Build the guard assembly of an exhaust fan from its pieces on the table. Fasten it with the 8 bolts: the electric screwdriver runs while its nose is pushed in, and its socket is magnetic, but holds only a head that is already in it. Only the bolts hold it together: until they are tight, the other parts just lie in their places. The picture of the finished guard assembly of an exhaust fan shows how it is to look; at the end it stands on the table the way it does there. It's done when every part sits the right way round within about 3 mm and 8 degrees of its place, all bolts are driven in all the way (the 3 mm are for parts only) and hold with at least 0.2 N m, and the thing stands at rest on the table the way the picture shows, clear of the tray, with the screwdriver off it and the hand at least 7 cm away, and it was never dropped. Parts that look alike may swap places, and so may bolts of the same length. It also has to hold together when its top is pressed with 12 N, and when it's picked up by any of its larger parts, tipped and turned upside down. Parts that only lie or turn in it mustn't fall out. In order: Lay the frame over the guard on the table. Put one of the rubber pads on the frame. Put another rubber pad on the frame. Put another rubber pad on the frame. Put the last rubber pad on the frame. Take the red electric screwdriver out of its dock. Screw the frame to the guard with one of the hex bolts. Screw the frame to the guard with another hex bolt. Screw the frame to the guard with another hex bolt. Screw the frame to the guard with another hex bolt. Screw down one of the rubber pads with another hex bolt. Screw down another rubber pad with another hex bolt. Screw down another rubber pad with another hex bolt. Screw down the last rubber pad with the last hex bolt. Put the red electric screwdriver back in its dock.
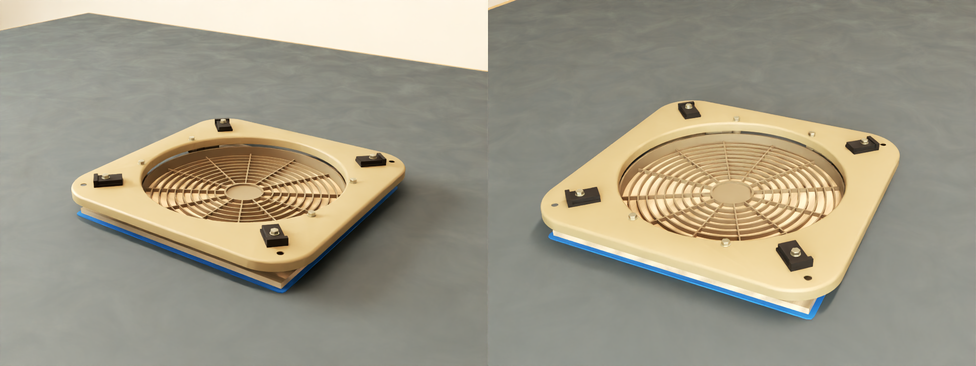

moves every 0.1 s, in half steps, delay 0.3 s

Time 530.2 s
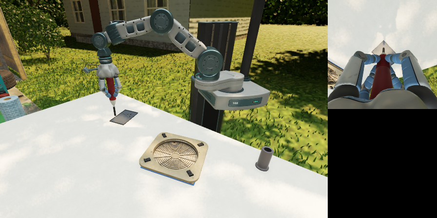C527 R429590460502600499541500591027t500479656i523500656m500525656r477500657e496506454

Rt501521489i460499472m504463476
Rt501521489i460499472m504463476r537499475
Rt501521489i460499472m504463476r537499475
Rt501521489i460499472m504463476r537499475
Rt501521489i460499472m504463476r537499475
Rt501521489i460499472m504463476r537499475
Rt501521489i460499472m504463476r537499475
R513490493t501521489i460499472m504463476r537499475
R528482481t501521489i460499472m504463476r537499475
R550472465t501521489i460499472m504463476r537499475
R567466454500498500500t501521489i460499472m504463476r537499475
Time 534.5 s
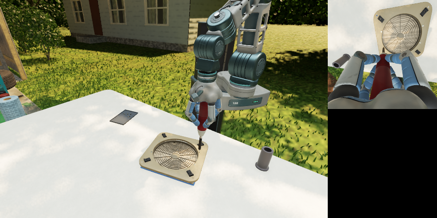C527 R534587385504600501475500597027t500479656i523500656m500525656r477500657e576480423

Rt501521488i461499472m504464476r538499474
Rt501521488i461499472m504464476r538499474
Rt501521488i461499472m504464476r538499474
Rt501521488i461499472m504464476r538499474
Rt501521488i461499472m504464476r538499474
Rt501521488i461499472m504464476r538499474
Rt501521488i461499472m504464476r538499474
Rt501521488i461499472m504464476r538499474
Rt501521488i461499472m504464476r538499474
Rt501521488i461499472m504464476r538499474
Rt501521488i461499472m504464476r538499474
Rt501521488i461499472m504464476r538499474
Rt501521488i461499472m504464476r538499474
R501498498t501521488i461499472m504464476r538499474
R502500496t501521488i461499472m504464476r538499474
R502500496t501521488i461499472m504464476r538499474
Rt501521488i461499472m504464476r538499474
Rt501521488i461499472m504464476r538499474
Rt501521489i461499472m504464477r538499474
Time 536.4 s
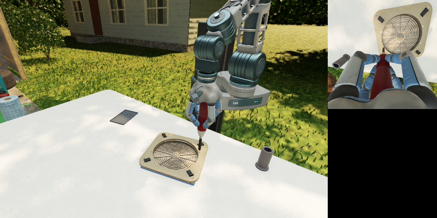C527 R534588385503600501475500597027t500479656i524500656m500525656r477500657e576480422

Rt501521489i461499472m504464477r538499474
Rt501521489i461499472m504464477r538499474
Rt501521489i461499472m504464477r538499474
Rt501521488i461499472m504464477r538498474
Rt501521488i461499472m504464477r538498474
Rt501521488i461499472m504464477r538498474
Rt501521489i461499473m504464477r538498474
Rt501521489i461499473m504464477r538498474
Rt501521489i461499472m504464477r538498474
Rt501521489i460499472m504464477r538498474
Rt501521488i460499472m504464477r538498474
Rt501521489i461498473m504464477r538498474
R501498498t501521489i461498473m504464477r538498474
Rt501521489i461498473m504464477r538498474
R501500498t501521488i460498472m504464477r538498474
R500502500t501521488i460498472m504464477r538498474
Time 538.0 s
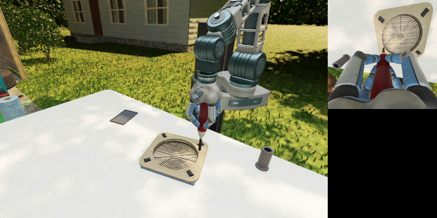C527 R534588385504600501475500597027t500479656i524500656m500525656r477500657e576480422

R500504500t501521489i461498473m504464477r538498474
R500502500t501521488i461498473m504464477r538498474
R500500500t501521489i461498473m504464477r538498474
Rt501521488i461498472m504464477r538498474
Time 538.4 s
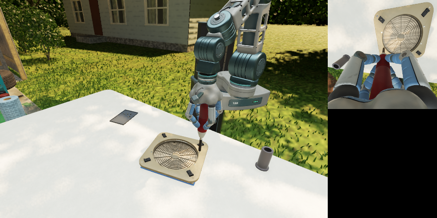C527 R534589384503600501475500597027t500479656i523500656m500525656r477500657e575480422

Rt501521488i461498472m504464477r538498474
Rt501521488i461498472m504464477r538498474
Rt501521489i461498473m504464477r538498474
Rt501521489i461498473m504464477r538498474
R500498500t501521488i461498472m504464477r538498473
Rt501522488i461498472m504464477r538498473
R502498501t501522488i461498472m504464477r538498473
R502500501t501521488i461498473m504464477r538498474
R501500503t501521488i461498473m504464477r538498474
Rt501521488i461498473m504464477r538498474
R497498501t501522488i461498473m504464477r538498474
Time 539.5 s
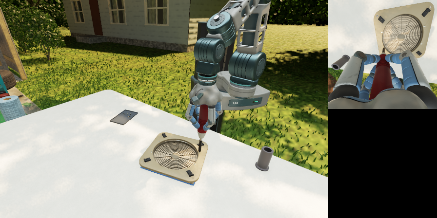C527 R534589384503600501475500597027t500479656i524500656m500525656r477500657e575480422

Rt501521488i461498473m504464477r538498473
R496500498t501521488i461498472m504464477r538498473
R499498497t501521488i461498472m504464477r538498473
R502498496t501521488i461498473m504464477r538498474
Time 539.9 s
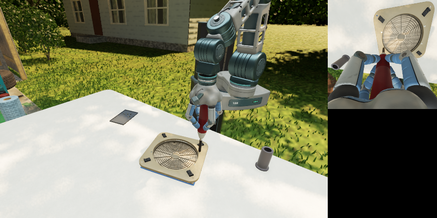C527 R534589385503600501475500597027t500479656i524500656m500525656r477500657e575480422

R504498497t501521488i461498473m504464477r538498474
R504498500t501522488i461498473m504464477r538498474
R504498505t501522488i461498473m504464477r538498474
R502498505t501522488i461498473m504464477r538498473
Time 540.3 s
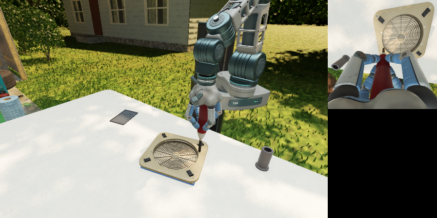C527 R534590384504600501475500597027t500479656i524500656m500525656r477500657e575481421

R497498505t501521488i462498473m504464477r538498473
R496500503t501521488i462498474m504464477r538498474
R498500499t501521488i461498473m504464477r538498473
R502500496t501521488i461498473m504464477r538498473
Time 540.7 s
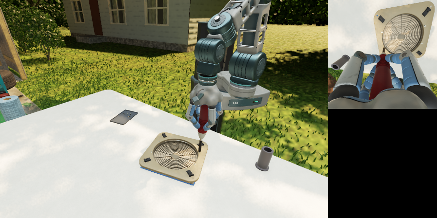C527 R534590385503600501475500597027t500479656i524500656m500525656r477500657e575480422

Rt501521488i461498473m504464477r538498473
Rt501521488i462498474m504464477r538498474
Rt501521488i462498474m504464477r538498474
Rt501521488i462498473m504464477r538498473
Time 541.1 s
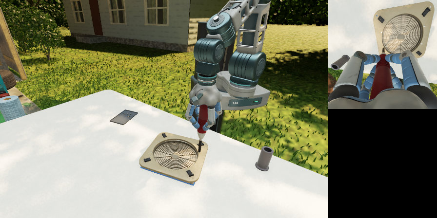C527 R534590384503600501475500597027t500479656i524500656m500525656r477500657e575481421

Rt501521488i461498473m504464477r538498473
Rt501522488i461498473m504464477r538498473
R500502500t501522488i462498474m504464477r538498473
R500506500t501521488i462498474m504464477r538498473
R500508500t501521488i462498474m504464477r538498473
R500508500t501521489i462498474m504464478r538498474
Rt501522488i462498474m504464477r538498473
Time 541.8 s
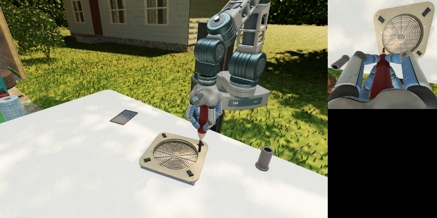C527 R534590384503600501475500597027t500479656i524500656m500525656r477500657e575481421

Rt501522488i462498474m504464477r538498473
Rt501522488i462498474m504464477r538498473
Rt501521488i462498474m504464477r538498474
R500506500t501521488i462498474m504464477r538498474
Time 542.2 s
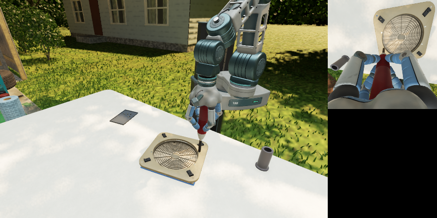C527 R534590384503600501475500597027t500479656i524500656m500525656r477500657e575481421

Rt501522488i462498474m504464477r538498473
Rt501522488i462498474m504464477r538498473
R500506500t501522488i462498474m504464477r538498473
Rt501522488i462498474m504464477r538498473
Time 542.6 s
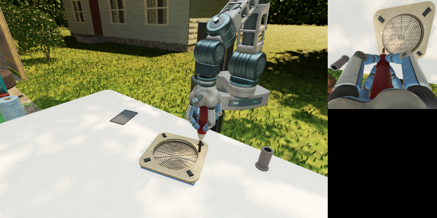C527 R534591384503600501475500597027t500479656i524500656m500525656r477500657e574481421

Rt501522488i462498474m504464477r538498473
Rt501522488i462498474m504464477r538498473
Rt501522488i462498474m504464477r538498473
R500506500t501522488i462498474m504464477r538498473
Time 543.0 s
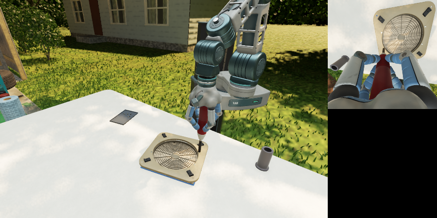C527 R534591384503600501475500597027t500479656i524500656m500525656r477500657e574481421

Rt501522488i462498474m504464477r538498473
Rt501522488i462498474m504464477r538498473
R502506501t501522488i462498474m504464477r538498473
Rt501522488i462498474m504464477r538498473
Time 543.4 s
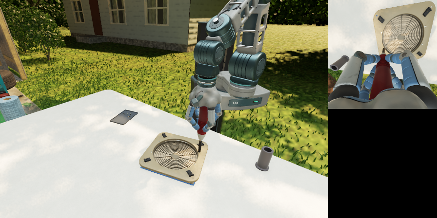C527 R534591384503600501475500597027t500479656i524500656m500525656r477500657e574481421

Rt501522488i462498474m504464477r538498473
R500506500t501522488i462498474m504464477r538498473
Rt501522488i462498474m504464477r538498473
Rt501522488i462498474m504464477r538498473
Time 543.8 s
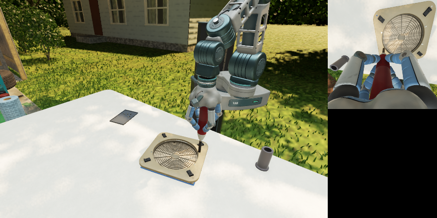C527 R534591384503600501475500597027t500479656i524500656m500525656r477500657e574481421

Rt501522488i462498474m504464477r538498473
R500506500t501522488i462498474m504465477r538498473
Rt501522488i462498474m504465477r538498473
Rt501522488i462498474m504465477r538498473
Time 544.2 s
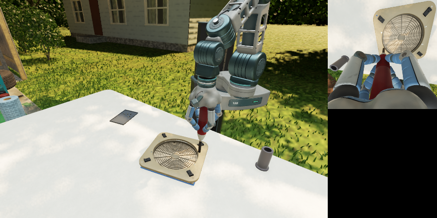C527 R534591384503600501475500597027t500479656i524500656m500525656r477500657e574481421

Rt501522488i462498474m504465477r538498473
R502506501t501522488i462498474m504465477r538498473
Rt501522488i462498474m504465477r538498473
R500506500t501522488i462498474m504465477r538498473
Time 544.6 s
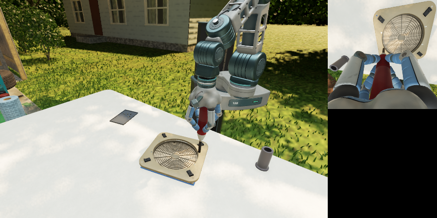C527 R534592384503600501475500597027t500479656i524500656m500525656r477500657e574481421

R500506500t501522488i462498474m504465477r538498473
Rt501522488i462498474m504465477r538498473
Rt501522488i462498474m504465477r538498473
Rt501522488i462498474m504465478r538498474
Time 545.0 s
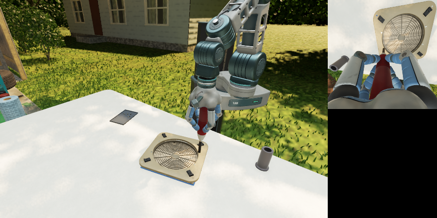C527 R534592384503600501475500597027t500479656i524500656m500525656r477500657e574481420

Rt501522488i462498474m504465477r539498473
Rt501522488i462498474m504465477r538498473
Rt501522488i462498474m504465477r538498473e506504489
Rt501522488i462498474m504465478r538498473
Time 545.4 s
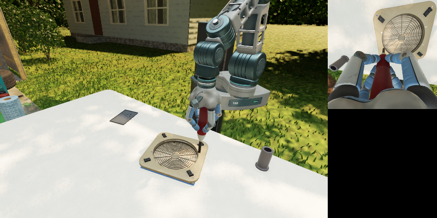C527 R534592384503600501475500597027t500479656i524500656m500525656r477500657e574481420

Rt501522488i462498474m504465477r538498473
Rt501522488i462498474m504465478r539498473
Rt501522488i462498474m504465478r539498473
Rt501522488i462498474m504465478r538498473
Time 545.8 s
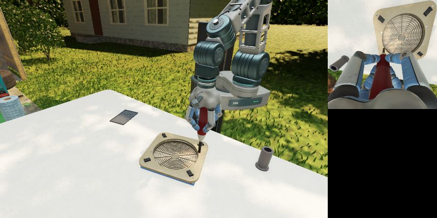C527 R534592384503600501475500597027t500479656i524500656m500525656r477500657e575481419

Rt501522488i462498474m504465478r538498473
Rt501522488i462498474m504465478r539498473
Rt501522488i462498474m504465478r539498473
Rt501522488i462498474m504465478r539498473
Rt501522488i462498474m504465478r539498473
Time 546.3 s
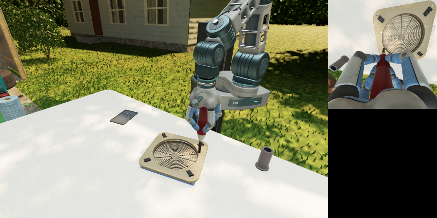C527 R534592384503600501475500597027t500479656i524500656m500525656r477500657e575481419

Rt501522488i462498474m504465478r539498473
Rt501522488i462498474m504465478r539498473
Rt501522488i462498474m504465478r539498473
Rt501522488i462498474m504465478r539498473
Rt501522488i462498474m504465478r539498473
Rt501522488i462498474m504465478r539498473
Rt501522488i462498474m504465478r539498473
Rt501522488i462498474m504465478r539498473
Rt501522488i462498474m504465478r539498473
Rt501522488i462498474m504465478r539498473
Rt501522488i462498474m504465478r539498473
Rt501522488i462498474m504465478r539498473
Rt501522488i462498474m504465478r539498473
Rt501522488i462498474m504465478r539498473
Rt501522488i462498474m504465478r539498473
Rt501522488i462498474m504465478r539498473
Rt501522488i462498474m504465478r539498473
Rt501522488i462498474m504465478r539498473
Rt501522488i462498474m504465478r539498473
Rt501522488i462498474m504465478r539498473
R500500500t501522488i462498474m504465478r539498473
R499478502t501522488i462498474m504465478r539498473
R493460510500496500500t501522488i462498474m504465478r539498473
R471458530500486500500t501522488i462498474m504465478r539497473
R448470551500476500500t501522488i461498474m504465478r539497473
R430486567500472500500t501522488i461498474m504465478r539497473
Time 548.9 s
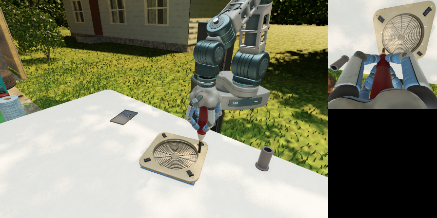C527 R534589385503600501475500597027t500479656i524500656m500525656r477500657e577481421

R426494572500470500500t501522488i462498474m504465478r539497473
R427500574500468500500t501522488i461498474m504465478r539497473
R429502573500468500500t501522488i461498473m504465478r539497473
R428504575500468500500t501522488i461498473m504465478r539497473
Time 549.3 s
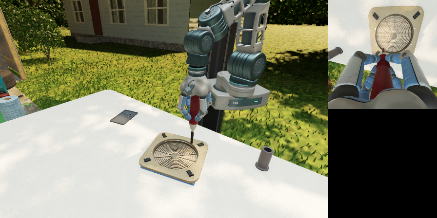C527 R523584396503600501459500591027t500479656i524500656m500525656r477500657e572480425

R424504575502468501500t501522488i461498473m504465478r539497473
R424504575502470501500t501522488i461497474m504465478r539497473
R424502571500470500500t501522488i461497474m504465478r539497473
R429502569499468502500t501522488i461497474m504465478r539497473
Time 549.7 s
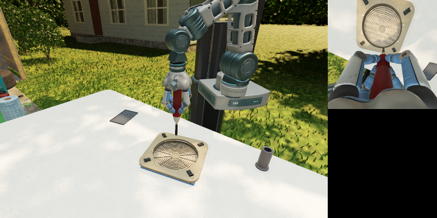C527 R507585411503600501439501579027t500479656i524500656m500525656r477500657e561480428

R429502569501468503500t501522488i461497473m504465478r539497473
R426500572502468501500t501522488i461497473m504465478r539497473
R422500574500468500500t501522488i461497473m504465478r539497473
R421500576500470500500t501522488i461497473m504465478r539497473
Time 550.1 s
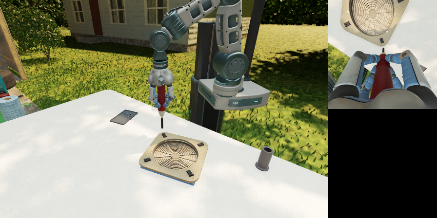C527 R492586426503600502423501564027t500479656i524500656m500525656r477500657e548481432

R426500576502470501500t501522488i461497473m504465478r539497473
R424500575501468503500t501522488i461497473m504465478r539497473
R421500576499468502500t501522488i461497473m504465478r539497473
R421498576500470500500i461497473m504465478r539497473
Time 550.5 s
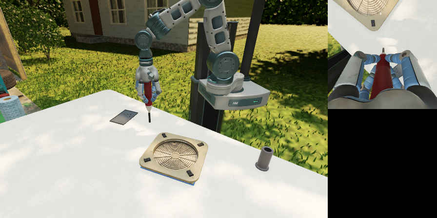C527 R476587441503600502411501545027t500479656i524500656m500525656r477500657e534484439

R422498574502470501500i461497473m504465478r539497473
R424498571501468503500t501522488i461497473m504465478r539497473
R424500571502468501500t501522488i461497473m504465478r539497473
R425502569500470500500i461497473m504465478r539497473
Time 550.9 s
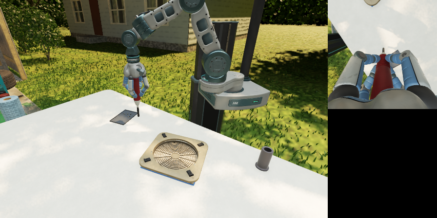C527 R459587457502600503403501523027t500479656i524500656m500525656r477500657e519489448

R430504564500472500500i461497473m504465478r539497473
R444508554501476503500i461497473m504465478r539497473
R460512542501482503500i461497473m504465478r539497473
R477516522501490503500i461497473m504465478r539497473
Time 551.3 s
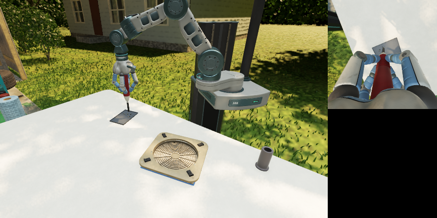C527 R443588471502600503400502501027t500479656i524500656m500525656r477500657e506495458

R491518509i461497473m504465478r539497473
R498516499i461497473m504465478r539497473
R501510498500500500500i461497473m504465478r539497473
R501506498i461497473m504465478r539497473
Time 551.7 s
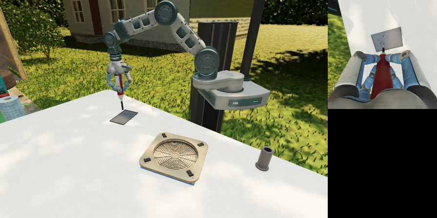C527 R436591479501600504401501490027t500479656i524500656m500525656r477500657e500499462

R502502501i461497473m504465478r539497473
Ri461497473m504465478r539497473
Ri461497473m504465478r539497473
Ri461497473m504465478r539497473
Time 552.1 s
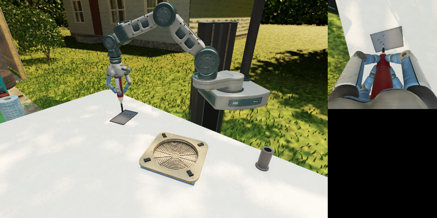C527 R436594478501600504401501490027t500479656i524500656m500525656r477500657e500500462

Ri461497473m504465478r539497473
Ri461497473m504465478r539497473
Ri461497473m504465478r539497473
Ri461497473m504465478r539497473
Ri461497473m504465478r539497473
Ri461497473m504465478r539497473
Ri461497473m504465478r539497473
Ri461497473m504465478r539497473
Ri461497473m504465478r539497473
Ri461497473m504465478r539497473
Ri461497473m504465478r539497473
Rt501522487i461497473m504465478r539497473
Rt501522487i461497473m504465478r539497473
Ri461497473m504465478r539497473
Rt501522488i461497474m504465479r539497474
Rt501522488i461497474m504465479r539497474
Rt501522488i461497473m504465478r539497473
Rt501522488i461497473m504465478r539497473
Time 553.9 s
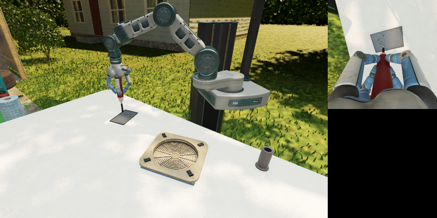C527 R436594479501600504401501490027t500479656i524500656m500525656r477500657e500500462

Rt501522488i461497473m504465478r539497473
Rt501522488i461497473m504465478r539497473
Rt501522488i461497473m504465478r539497473
Rt501522488i461497473m504465478r539497473
R506500494t501522488i461497473m504465478r539497473
R515504490t501522488i461497473m504465478r539497473
R515504490t501522488i461497473m504465478r539497473
R507504495t501522488i461497473m504465478r539497473
Rt501522488i461497473m504465478r539497473
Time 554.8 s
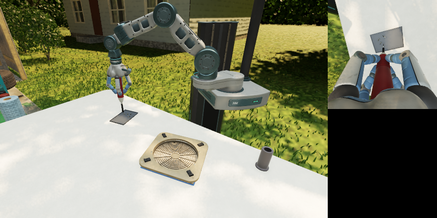C527 R437595478501600504401501490027t500479656i524500656m500525656r477500657e501500461

R501500498t501522488i461497473m504465478r539497473
R501498498t501522488i461497473m504465478r539497473
Rt501522488i461497473m504465478r539497473
Rt501522488i461497473m504465478r539497473
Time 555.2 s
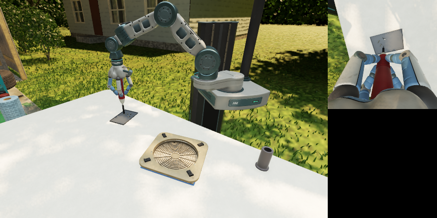C527 R438596477501600504401501490027t500479656i524500656m500525656r477500657e501499461

Rt501522488i461497473m504465478r539497473
Rt501522488i461497473m504465478r539497473
Rt501522488i461497473m504465478r539497473
Rt501522488i461497473m504465478r539497473
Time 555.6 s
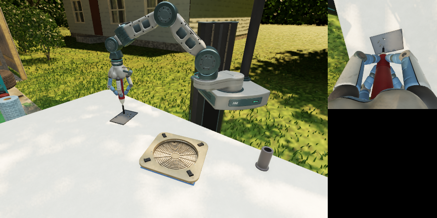C527 R438596477501600504401501490027t500479656i524500656m500525656r477500657e501500460

R502498501t501522488i461497473m504465478r539497473
R502500501t501522488i461497473m504465478r539497473
Rt501522488i461497473m504465478r539497473
R499502497500502500500t501522488i461497473m504465478r539497473
R491500486500516500500t501522488i461497473m504465478r539497473
R483500473500530500500t501522488i462497474m504465478r539497473
R479500464500536500500t501522488i461497473m504465478r539497473
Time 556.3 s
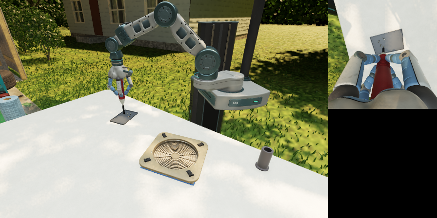C527 R438596477501600504401501490027t500479656i524500656m500525656r477500657e501500461

R479500464500538500500t501522488i461497473m504465478r539497473
R478500465499538502500t501522488i461497473m504465478r539497473
R478500465499538502500t501522488i461497473m504465478r539497473
R478500465499538502500t501522488i461497473m504465478r539497473
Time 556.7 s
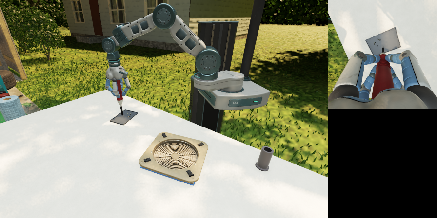C527 R435596471502600504401502511027t500480656i524500656m500525656r477500657e498503457

R478500465500538500500t501522488i461497473m504465478r539497473
R478500465500538500500t501522488i461497473m504465478r539497473
R480500469499542502500t501522488i461497473m504465478r539497473
R486500479499558502500t501522488i461497473m504465478r539497473
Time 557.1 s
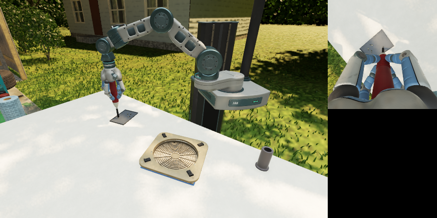C527 R430596464503600504408501538027t500480656i524500656m500525656r477500657e495507454

R493500492499574502500t501522488i461497473m504465478r539497473
R496498500499582502500t501522488i461497473m504465478r539497473
R499498502499586502500t501522488i461497473m504465478r539497473
R499498502500586500500t501522488i461497473m504465478r539497473
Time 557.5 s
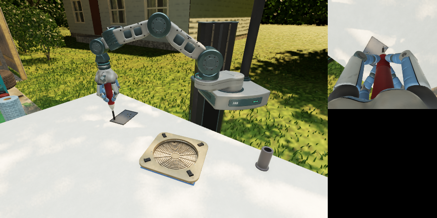C527 R426596459504600503428501569027t500479656i524500656m500525656r477500657e493510452

R499498502500586500500t501522488i461497473m504465478r539497473
R497498501500586500500t501522488i461497474m504465478r539497473
R499498502499586502500t501522488i461497474m504465478r539497473
R499500502499586502500t501522488i461497473m504465478r539497473
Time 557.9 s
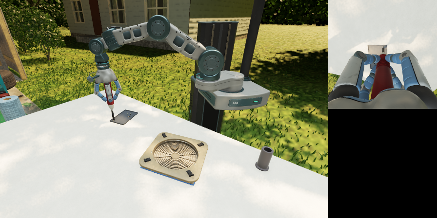C527 R426596459505600500480500598027t500479656i524500656m500525656r477500657e492512453

R499498502500582500500t501522488i461497473m504465478r539497473
R496498500500552500500t501522488i461497473m504465478r539497473
R494498499500520500500t501522488i461497473m504465478r539497473
R494498499t501522488i461497473m504465478r539497473
